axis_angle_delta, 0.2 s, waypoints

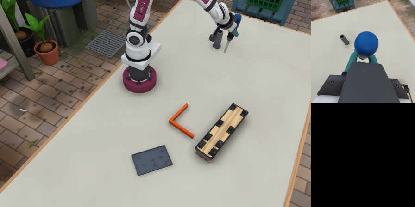R 347 256 1026, 16 67 -72, 93 -35 -12, 29. Camera 539 -804 1764, -31 55 -78, 87 49 1

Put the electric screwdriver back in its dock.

position: -2.3 4.7 0.6; rotation: -0.45 -0.26 0.86 2.9; gripper: 0.0
